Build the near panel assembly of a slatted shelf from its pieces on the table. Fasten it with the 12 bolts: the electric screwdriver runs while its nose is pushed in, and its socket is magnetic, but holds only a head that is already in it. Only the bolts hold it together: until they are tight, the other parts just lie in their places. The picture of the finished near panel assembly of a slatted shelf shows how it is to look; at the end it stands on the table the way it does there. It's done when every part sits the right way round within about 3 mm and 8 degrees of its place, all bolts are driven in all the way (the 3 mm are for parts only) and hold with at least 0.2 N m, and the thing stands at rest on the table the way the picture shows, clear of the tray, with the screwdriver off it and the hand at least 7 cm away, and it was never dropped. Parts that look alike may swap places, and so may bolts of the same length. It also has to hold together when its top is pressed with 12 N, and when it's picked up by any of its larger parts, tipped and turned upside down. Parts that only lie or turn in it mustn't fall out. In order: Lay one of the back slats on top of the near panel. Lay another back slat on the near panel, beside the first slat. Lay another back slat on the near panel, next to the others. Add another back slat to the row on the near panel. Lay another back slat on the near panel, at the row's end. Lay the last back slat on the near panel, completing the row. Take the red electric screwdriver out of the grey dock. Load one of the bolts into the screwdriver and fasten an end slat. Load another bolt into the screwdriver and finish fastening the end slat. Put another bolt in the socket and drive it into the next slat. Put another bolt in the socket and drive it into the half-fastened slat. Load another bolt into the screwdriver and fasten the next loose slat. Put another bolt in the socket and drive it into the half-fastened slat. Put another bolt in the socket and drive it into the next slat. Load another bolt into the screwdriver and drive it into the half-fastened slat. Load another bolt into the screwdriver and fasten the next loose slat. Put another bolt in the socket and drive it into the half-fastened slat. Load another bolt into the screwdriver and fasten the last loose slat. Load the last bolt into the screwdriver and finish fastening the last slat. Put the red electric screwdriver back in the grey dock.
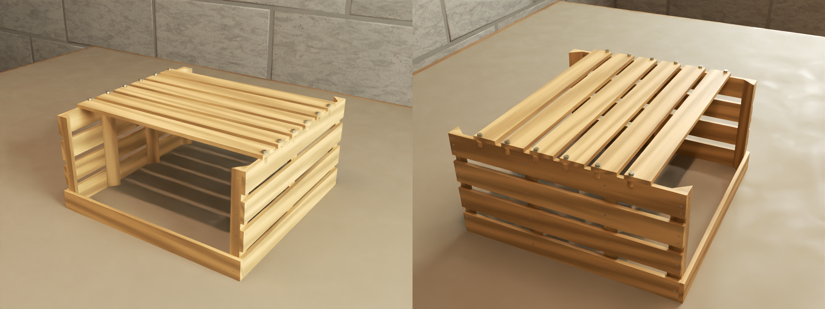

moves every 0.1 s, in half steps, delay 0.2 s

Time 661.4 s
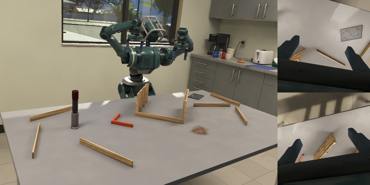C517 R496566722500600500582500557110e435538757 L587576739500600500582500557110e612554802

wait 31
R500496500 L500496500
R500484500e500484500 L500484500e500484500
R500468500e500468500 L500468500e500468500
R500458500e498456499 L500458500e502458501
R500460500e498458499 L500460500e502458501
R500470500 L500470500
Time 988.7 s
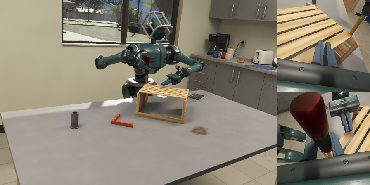C517 R526590683575547546553499415029e436591708 L552614673422538451447500585005e632588765

R498508499 L498504499
L500504500
L501506498
L501506498
L499508497
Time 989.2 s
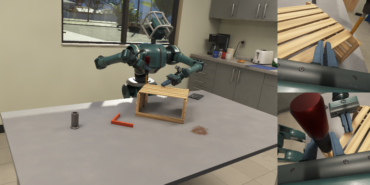C517 R526590683575547546553498415029e436591708 L552615673421537451447500585005e632589765

R499510497
hold
R499508497
hold
hold
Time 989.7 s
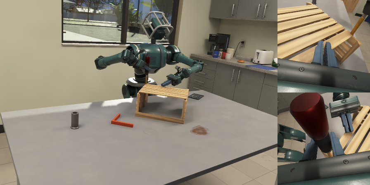C517 R526590683575547546553498415029e436591708 L552615672421537450447500585005e631589765

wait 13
R498508499
hold
hold
hold
hold
hold
hold
R498506499
R499504497
R501502498500496504500
R501500498500492504500
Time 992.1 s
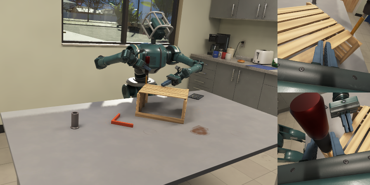C517 R525590683575547546553498415029e436591708 L552615672421537450447500585005e631589765

R501496498499490502500
R498490499500492500500
R498482499498496499500
R498478499498498499500
R500480500
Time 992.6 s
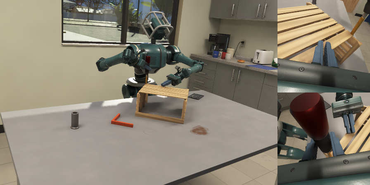C517 R526589683571548551558499419029e440594705 L552615672421537450447499585005e631589765

R500484500
hold
hold
hold
hold
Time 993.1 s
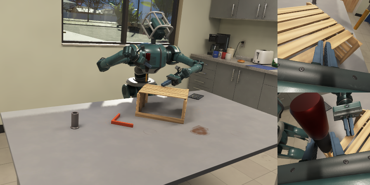C517 R526585683571548551559499419029e441593704 L552615672421537450447499585005e631589765

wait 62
R500498500 L500506500
R500494500 L500502500
R503488499498506499500 L501496503502502496500
R508484497494512499500 L502486505502504496503
R519482503489522499500 L511476514504514493500
R531480505487532500500 L523474525506526488500
